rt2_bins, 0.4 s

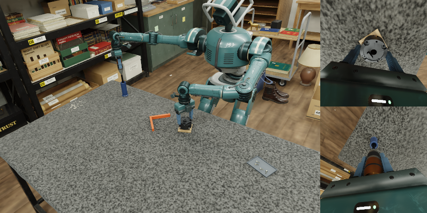R 383 -620 1002, -1 0 -100, 59 81 0, 38. L 465 -21 825, 0 1 -100, -94 33 1, 74. Base. Camera 1412 636 1671, -63 -56 -54, -63 78 -7

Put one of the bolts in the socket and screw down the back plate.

0 131 147 166 131 128 100 255 128 128 127 128 128 128 107 128 128 128
